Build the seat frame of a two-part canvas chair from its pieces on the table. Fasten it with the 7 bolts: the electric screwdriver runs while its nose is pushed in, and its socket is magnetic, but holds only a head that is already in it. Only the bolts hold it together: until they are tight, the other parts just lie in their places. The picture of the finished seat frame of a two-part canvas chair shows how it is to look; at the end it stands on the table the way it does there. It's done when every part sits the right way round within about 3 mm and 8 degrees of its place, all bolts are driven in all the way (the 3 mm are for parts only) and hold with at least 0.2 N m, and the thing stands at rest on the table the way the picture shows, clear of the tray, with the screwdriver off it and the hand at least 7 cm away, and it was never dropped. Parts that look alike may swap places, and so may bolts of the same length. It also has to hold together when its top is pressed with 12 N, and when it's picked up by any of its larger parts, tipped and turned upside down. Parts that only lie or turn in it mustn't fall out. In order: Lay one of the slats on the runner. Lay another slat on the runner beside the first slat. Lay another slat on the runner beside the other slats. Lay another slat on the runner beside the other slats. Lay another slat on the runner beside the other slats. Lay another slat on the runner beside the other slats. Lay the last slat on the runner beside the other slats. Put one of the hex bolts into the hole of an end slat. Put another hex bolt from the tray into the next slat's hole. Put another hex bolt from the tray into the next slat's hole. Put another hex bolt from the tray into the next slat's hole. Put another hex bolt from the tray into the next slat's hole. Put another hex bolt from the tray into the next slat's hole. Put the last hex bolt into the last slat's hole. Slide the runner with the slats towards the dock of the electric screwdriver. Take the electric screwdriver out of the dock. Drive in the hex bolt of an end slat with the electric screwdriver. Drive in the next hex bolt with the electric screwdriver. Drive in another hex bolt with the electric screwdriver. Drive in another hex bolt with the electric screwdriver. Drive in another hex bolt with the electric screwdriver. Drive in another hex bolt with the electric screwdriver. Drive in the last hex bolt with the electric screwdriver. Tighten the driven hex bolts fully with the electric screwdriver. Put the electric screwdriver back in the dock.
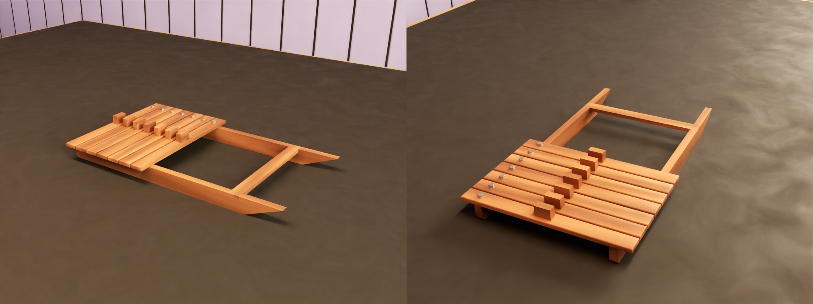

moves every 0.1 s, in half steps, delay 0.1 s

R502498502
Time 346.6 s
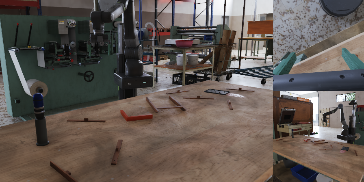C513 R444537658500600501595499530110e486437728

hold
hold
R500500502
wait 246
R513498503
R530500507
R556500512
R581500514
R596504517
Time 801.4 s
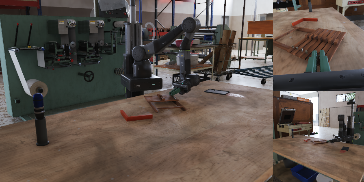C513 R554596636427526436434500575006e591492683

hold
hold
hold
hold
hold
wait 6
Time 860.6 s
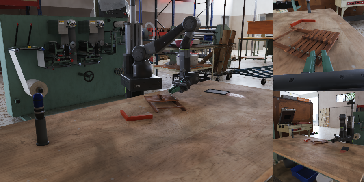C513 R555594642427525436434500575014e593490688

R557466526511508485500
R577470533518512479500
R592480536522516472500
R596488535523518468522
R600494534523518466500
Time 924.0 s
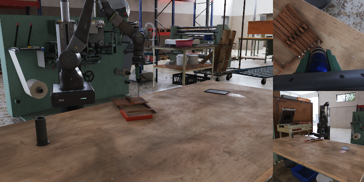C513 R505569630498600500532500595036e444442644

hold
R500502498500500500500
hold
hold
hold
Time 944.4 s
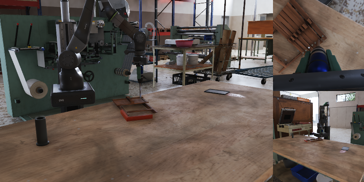C513 R507569626499600498532502595036e445443642

hold
hold
R497506503
R497508503
R497510503
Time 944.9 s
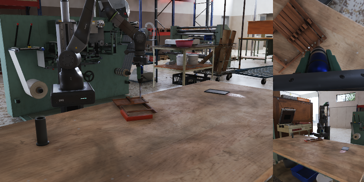C513 R507569626499600498532502595036e445443642

hold
R495508503
hold
R497510503
hold
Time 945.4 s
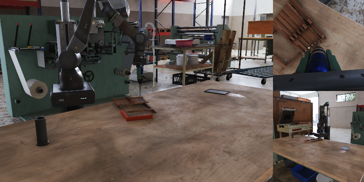C513 R507570626500600498532502595036e446443642

hold
R494510501504500501500
hold
R497510503
R497510503
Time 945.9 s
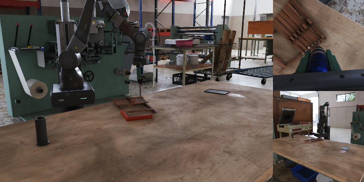C513 R507570626500600499532501595036e446443642

hold
hold
hold
hold
hold
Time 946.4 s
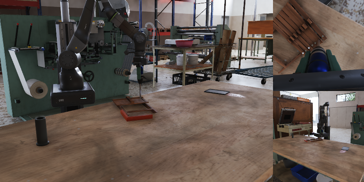C513 R507570626499600499532502595036e446443642

hold
hold
hold
hold
hold
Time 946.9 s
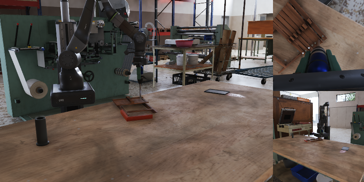C513 R507570626499600499532502595036e446443642

hold
hold
hold
hold
hold
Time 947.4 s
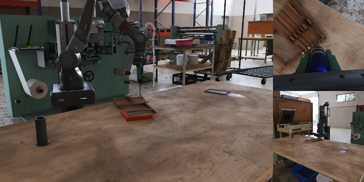C513 R507570626499600499532502595036e446443642

hold
hold
hold
hold
hold
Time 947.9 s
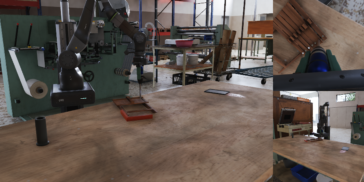C513 R507570626499600499532502595036e446443642

hold
hold
hold
hold
hold
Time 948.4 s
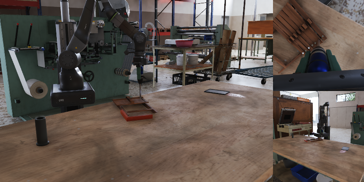C513 R507570626499600499532502595036e446443642

hold
hold
hold
hold
hold
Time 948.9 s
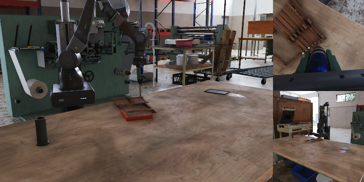C513 R507570626499600499532502595036e446443642

hold
hold
hold
hold
hold
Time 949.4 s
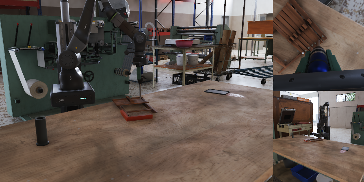C513 R507570626499600499532502595036e446443642

R497500503
R497490503
R497478503
R498470502
R500466500
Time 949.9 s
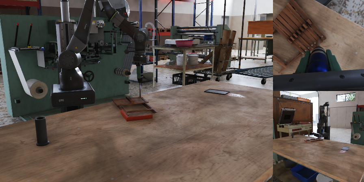C513 R507567626499600500532501595036e444442642

R502470498
R502478498
R502486498
R500492498
hold
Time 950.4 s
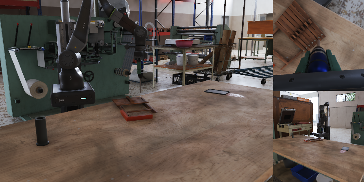C513 R507561626499600500532500595036e440441642

hold
R498498500
hold
hold
hold
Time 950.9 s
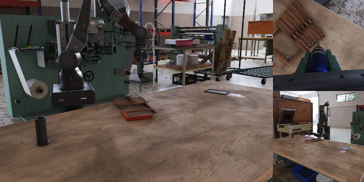C513 R508561626499600500532500595036e440441642

hold
hold
hold
hold
hold
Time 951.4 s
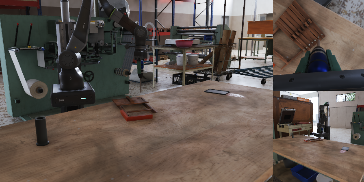C513 R508561626499600500532500595036e440441642

hold
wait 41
R492506502499500496500
R484518504498500492500
R482526504496500491500
R483528506496500491500
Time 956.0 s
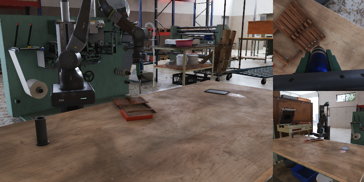C513 R506564626502600499532500595036e440440642

R489522505
R496512501499500496500
R500508498
R500510500
hold
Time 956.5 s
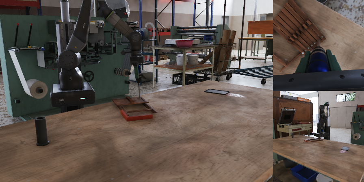C513 R504569627506600497532501595036e440441643

R500506500
hold
R500506498502500500500
R502504498502500502500
R503504497503500503500
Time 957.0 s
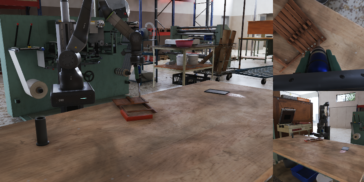C513 R504569627505600497532501595036e441441643

R507504496503500505500
R507504496504500507500
R507504496501500506500
R503502497501500504500
R502502498
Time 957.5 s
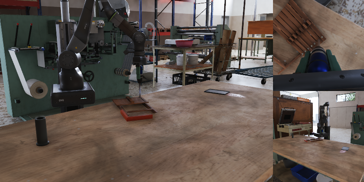C513 R506569627499600499532501595036e445442642

hold
R500504498500500500500
hold
hold
hold
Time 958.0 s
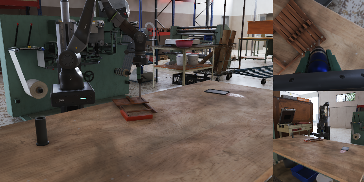C513 R507569626498600500532500595036e446443642

hold
hold
hold
R498504498
R498506498
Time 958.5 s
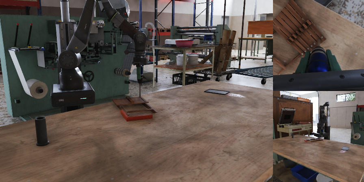C513 R507569626498600500532500595036e446443642

R498508498
hold
R500506500
R500508500
hold
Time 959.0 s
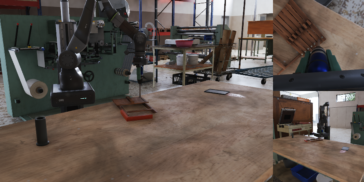C513 R507570627498600500532501595036e446443642

R498506498
R498508498
hold
hold
hold
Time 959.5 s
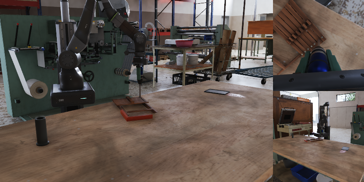C513 R507570627499600500532501595036e446443642

R498510498
hold
hold
hold
hold
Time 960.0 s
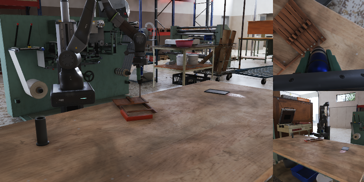C513 R507570626499600500532500595036e446443642

hold
hold
hold
hold
hold
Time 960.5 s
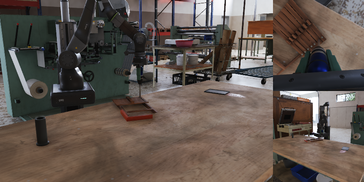C513 R507570626499600500532500595036e447443642

hold
R500508498
hold
hold
R498510500
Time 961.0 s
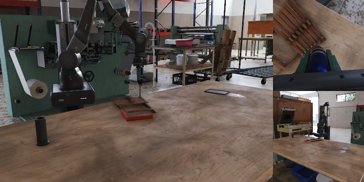C513 R507571626498600500532500595036e447443642

hold
R498508498
hold
hold
hold
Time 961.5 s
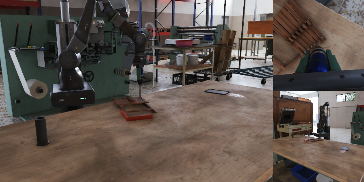C513 R507571626499600500532500595036e447443642

R500510500
hold
hold
R498508498
hold
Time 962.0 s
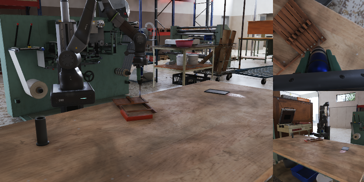C513 R507571627498600500532501595036e447444642

hold
hold
R500510498
hold
hold
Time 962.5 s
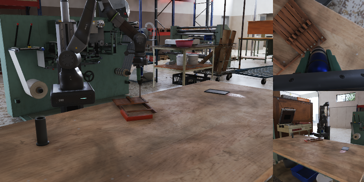C513 R507571626499600500532500595036e447443642

hold
hold
hold
R498510500
hold
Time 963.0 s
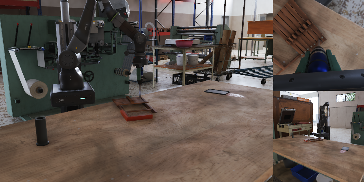C513 R507571626499600500532500595036e447444642

hold
R496510499502500498500
R489508496504500491500
R480506492506500482500
R471504490508500473500
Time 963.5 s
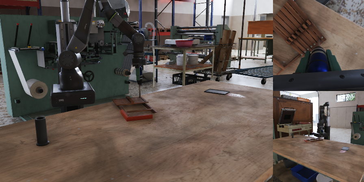C513 R505571626503600501532498595036e445443642

R467502489510500471500
R467502489510500471500
R469504491510500471500
R472502492508500473500
R478496493506500482500
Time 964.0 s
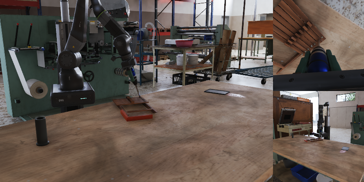C513 R497571624531594510528480594036e433438638

R488482494
R503472495499500504500
R520468497495500515500
R532470497491500525500
R538474495488500529500
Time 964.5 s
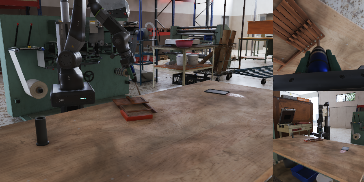C513 R498566623529595511529481594036e428436638

R536478496488502529500
R532482495490502529500
R526486496493500524500
R520490497496500517500
R514494499496500511500
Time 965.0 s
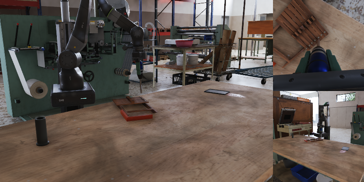C513 R507561622503600502532497595036e438440640

R508496498497500507500
R504498499
hold
hold
hold
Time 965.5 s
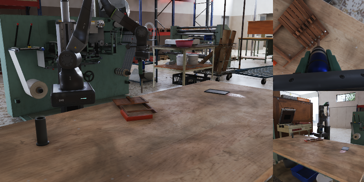C513 R509561621499600500532500595036e442441640

hold
hold
hold
hold
hold
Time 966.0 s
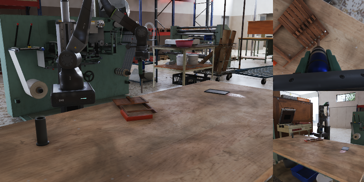C513 R509561621499600500532500595036e442441640

hold
hold
hold
hold
hold
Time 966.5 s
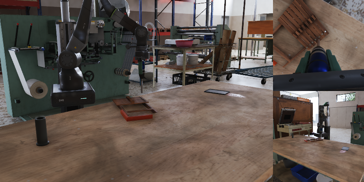C513 R509561621499600500532500595036e442441640

hold
hold
hold
hold
hold
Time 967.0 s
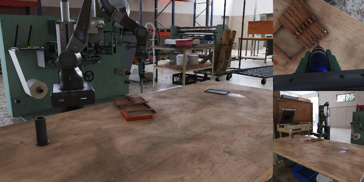C513 R509561621499600500532500595036e442441640

hold
hold
hold
hold
hold
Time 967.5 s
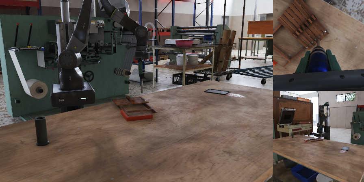C513 R509561621499600500532500595036e442441640

hold
hold
hold
hold
hold
